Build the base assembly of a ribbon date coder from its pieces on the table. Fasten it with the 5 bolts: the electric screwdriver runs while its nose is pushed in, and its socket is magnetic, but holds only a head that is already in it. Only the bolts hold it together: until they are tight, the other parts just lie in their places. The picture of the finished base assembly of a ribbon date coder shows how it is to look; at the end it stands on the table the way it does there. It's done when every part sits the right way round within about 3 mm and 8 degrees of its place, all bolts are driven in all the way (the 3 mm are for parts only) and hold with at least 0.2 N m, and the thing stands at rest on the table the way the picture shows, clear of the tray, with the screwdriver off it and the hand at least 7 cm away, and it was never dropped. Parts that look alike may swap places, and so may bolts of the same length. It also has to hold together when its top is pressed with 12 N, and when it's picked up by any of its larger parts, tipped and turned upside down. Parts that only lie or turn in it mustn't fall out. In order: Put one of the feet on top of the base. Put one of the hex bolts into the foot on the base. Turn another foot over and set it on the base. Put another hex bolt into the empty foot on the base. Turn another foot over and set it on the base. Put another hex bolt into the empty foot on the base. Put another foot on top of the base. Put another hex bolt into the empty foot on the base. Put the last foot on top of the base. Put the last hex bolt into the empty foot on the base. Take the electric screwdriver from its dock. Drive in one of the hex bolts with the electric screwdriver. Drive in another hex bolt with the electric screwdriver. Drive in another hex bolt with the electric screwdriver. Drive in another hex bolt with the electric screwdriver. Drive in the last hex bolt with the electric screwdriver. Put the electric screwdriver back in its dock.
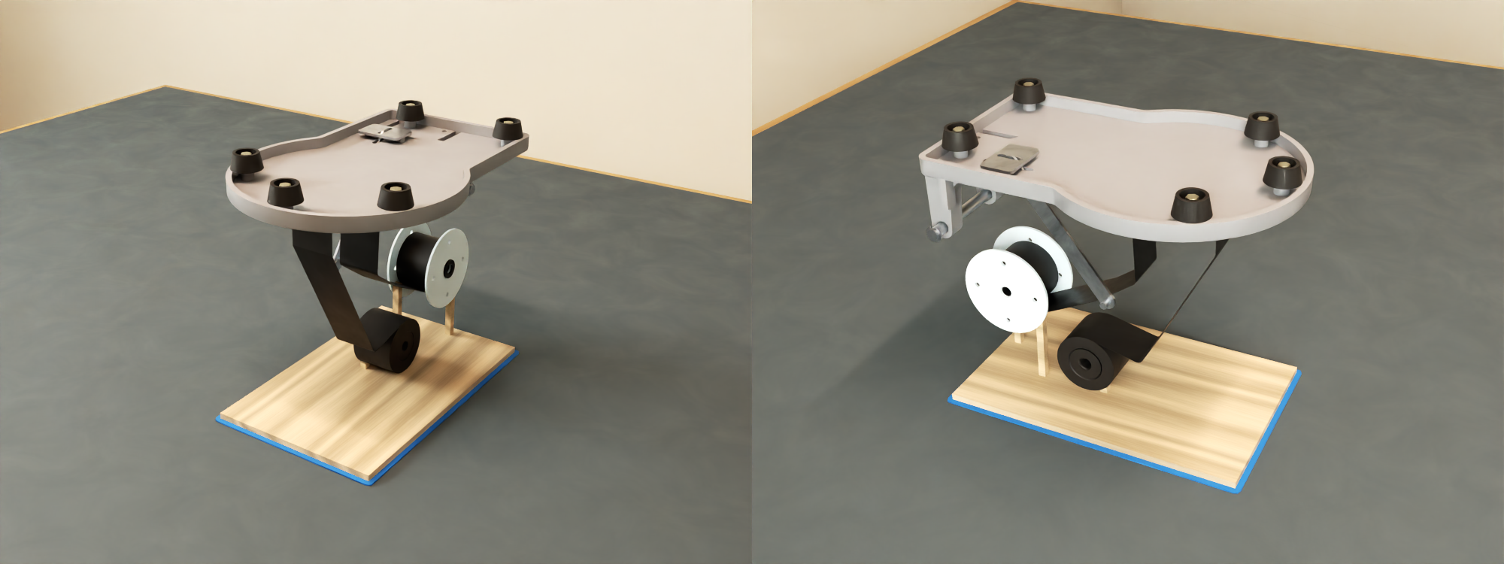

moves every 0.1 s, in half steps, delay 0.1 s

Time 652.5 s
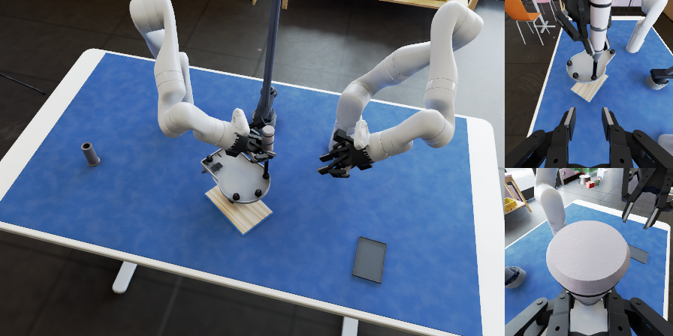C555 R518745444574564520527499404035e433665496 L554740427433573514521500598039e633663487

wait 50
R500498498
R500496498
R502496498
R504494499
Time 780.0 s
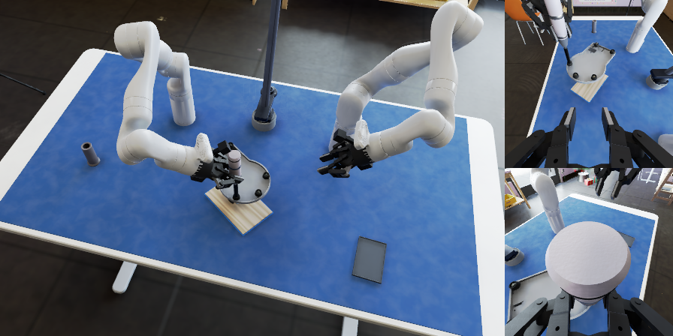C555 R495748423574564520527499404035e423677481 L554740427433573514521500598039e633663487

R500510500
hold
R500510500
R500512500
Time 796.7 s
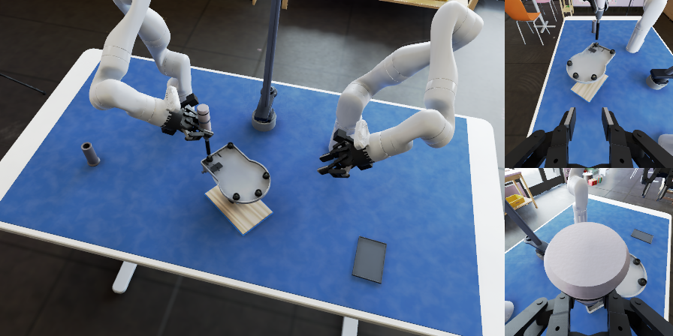C555 R471741460574565520527499404035e416658514 L554740427433573514521500598039e633663487

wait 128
R500500500
R500506502
R500510502
R500512502
R500510502500500502500
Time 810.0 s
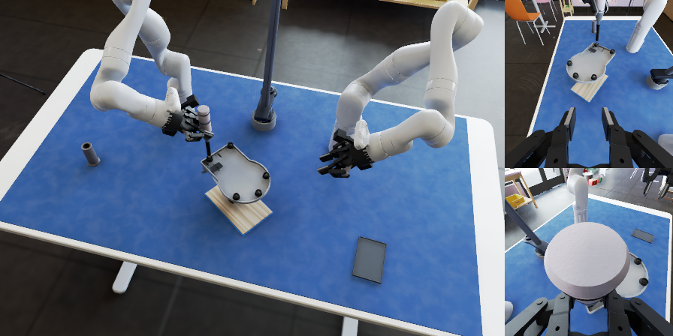C555 R471743460574564520527499404035e416658513 L554740427433573514521500598039e633663487

R500508502
R500506500
hold
R500502500
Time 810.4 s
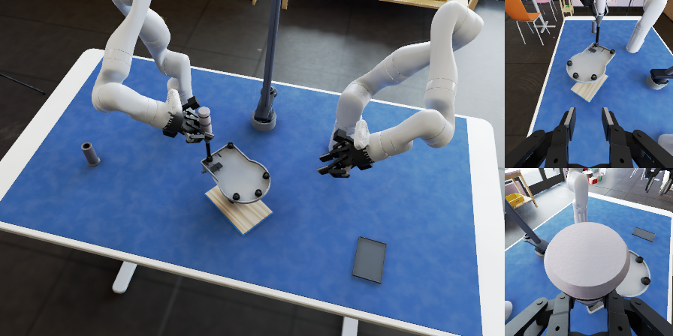C555 R471745460573565520527499404035e416658513 L554740427433573514521500598039e633663487

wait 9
R500500500
hold
R500502500
hold
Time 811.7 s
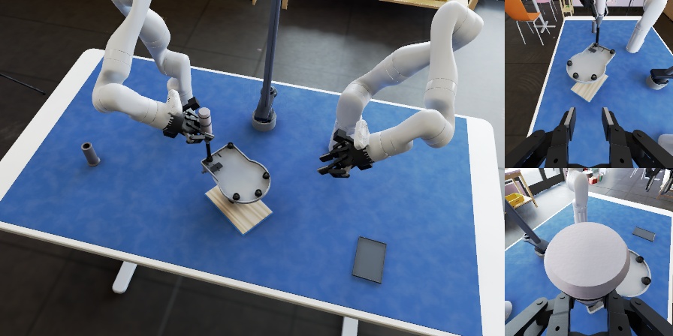C555 R472745460573565520527499404035e416658513 L554740427433573514521500598039e633663487

R500502500
hold
hold
hold
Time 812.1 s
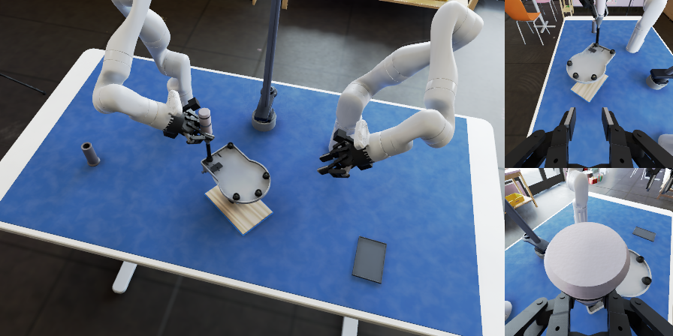C555 R472745460573565520527499404035e416658512 L554740427433573514521500598039e633663487

hold
hold
hold
hold
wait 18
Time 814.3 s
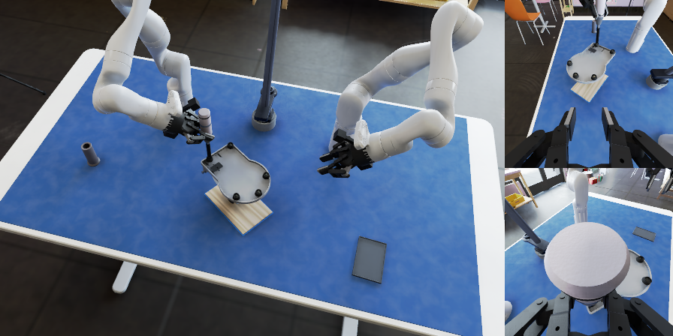C555 R472745460573565520527499404035e416658512 L554740427433573514521500598039e633663487

hold
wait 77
R500502500
R500504498
R500508500
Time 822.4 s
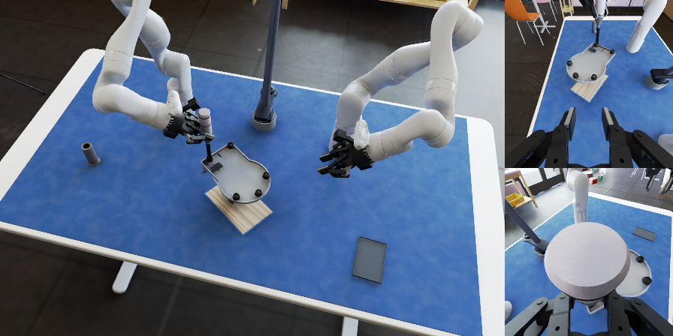C555 R472745460573565520527499404035e416658512 L554740427433573514521500598039e633663487

R500510500
hold
hold
R500502500
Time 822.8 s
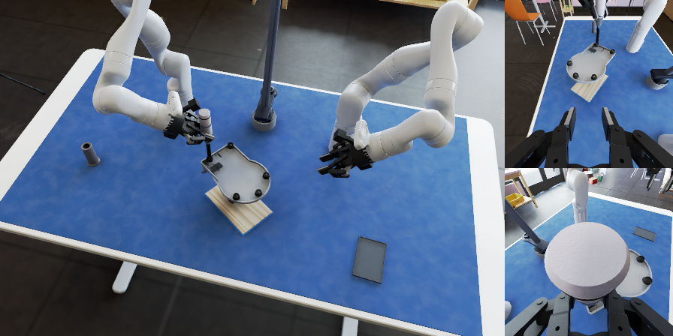C555 R472746460573565520527499404035e416659512 L554740427433573514521500598039e633663487

R500496502
hold
R500496500
hold
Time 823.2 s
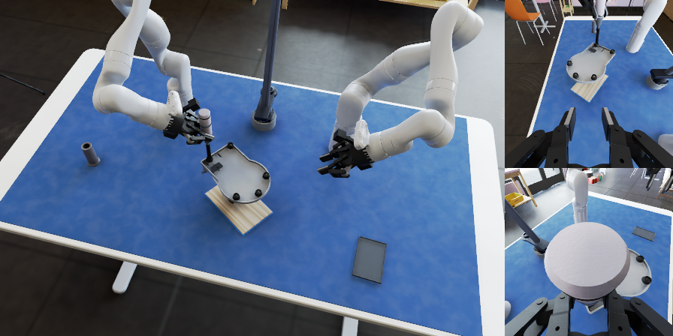C555 R472746460573565519527499404035e416658512 L554740427433573514521500598039e633663487

hold
hold
hold
hold
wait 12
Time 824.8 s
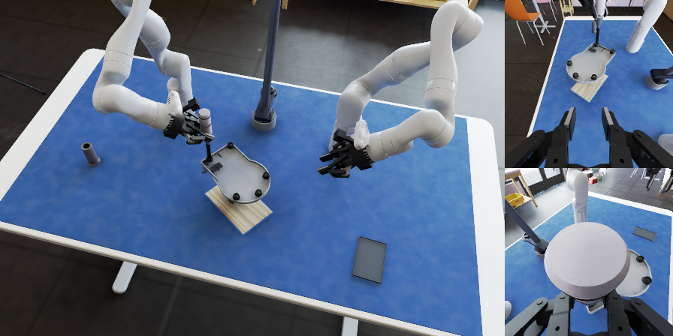C555 R472746460573565520527499404035e416658512 L554740427433573514521500598039e633663487

hold
hold
hold
R500500500
R500500498
R500502498
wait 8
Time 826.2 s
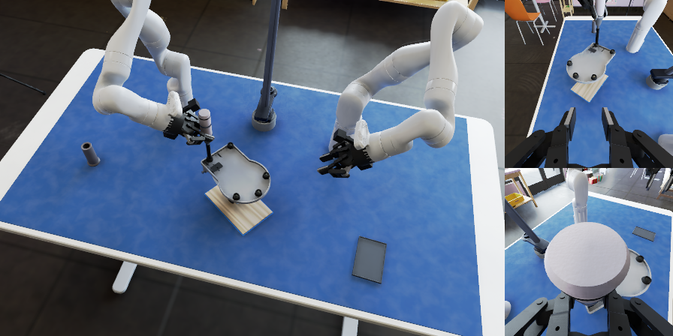C555 R472746460573565520527499404035e416659512 L554740427433573514521500598039e633663487

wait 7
R500502500
R500504500
R500506500
R500508500
hold
R500506500
R500508500
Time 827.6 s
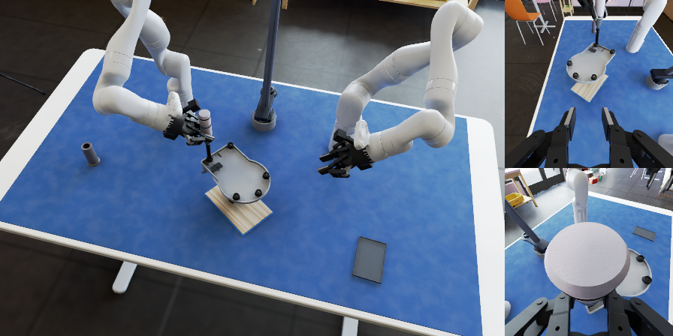C555 R472747460573565520527499404035e416659512 L554740427433573514521500598039e633663487

hold
hold
R500508500
hold
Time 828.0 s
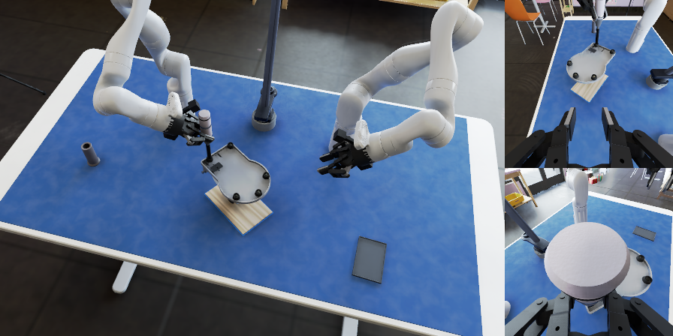C555 R472747460573565520527499404035e416659512 L554740427433573514521500598039e633663487

hold
hold
hold
hold
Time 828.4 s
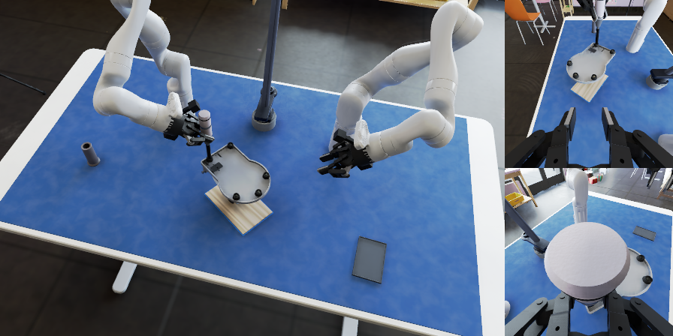C555 R472747460573565520527499404035e416659511 L554740427433573514521500598039e633663487

hold
hold
hold
hold
